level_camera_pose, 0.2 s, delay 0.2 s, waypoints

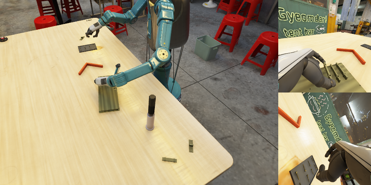R -383 728 1352, -46 89 7, -71 -32 -63, 18, tips 17 24 107, 17 70 108, 6 44 74. L -226 781 877, -11 72 69, 99 -1 16, 43, tips 16 -7 125, 16 -85 126, 6 -45 63. Base. Camera 833, 0 71 71, 100 -1 0
R404682588454589507429468437018t500500500i500500500m500500500 L443695469489572569599499516043t500500500i500500500m500500500 B500500500

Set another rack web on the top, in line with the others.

R404682588455589506429468437018 L444699470489572569599499516029t501491500i500507500
